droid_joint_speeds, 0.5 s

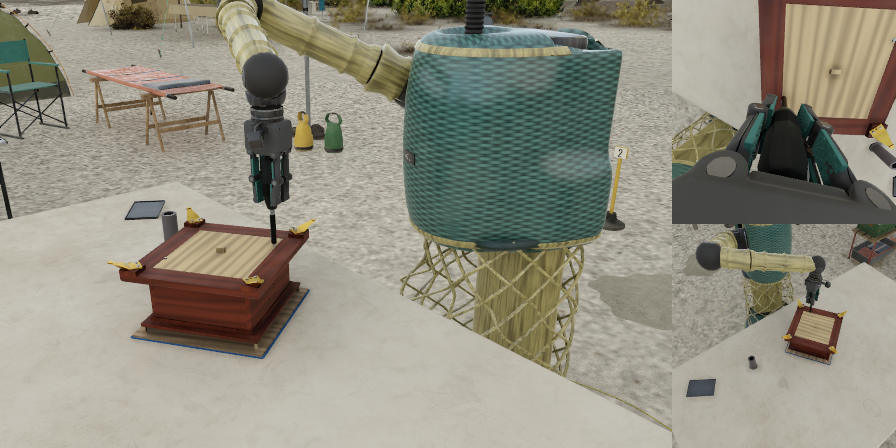R joints 117 14 76 110 -67 -75 47, 568 155 258, 0 1 -100, 68 -73 0, 29. Torso joints 585. Base. Camera 788 1321 661, -27 -89 -37, -96 30 -1

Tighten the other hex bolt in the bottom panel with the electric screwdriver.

[-0.01, 0.00, -0.01, 0.01, -0.01, 0.01, 0.00, 1.00, 0.000, 0.000, 0.000, 0.000]
